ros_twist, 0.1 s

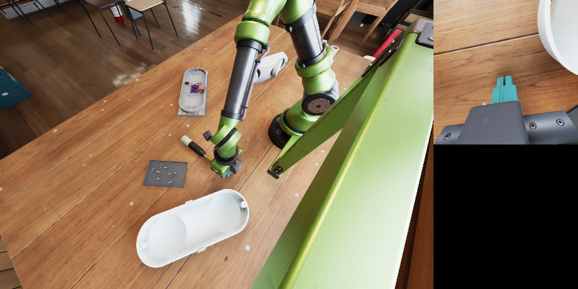R 95 306 27, -9 0 -100, 1 100 0, 2. Camera 21 451 527, 30 -36 -88, -77 -64 0

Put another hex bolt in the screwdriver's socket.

twist: {linear: {x: 0.021, y: 0.003, z: -0.004}, angular: {x: -0.03, y: 0.10, z: 0.00}}
gripper: {position: 0.000}
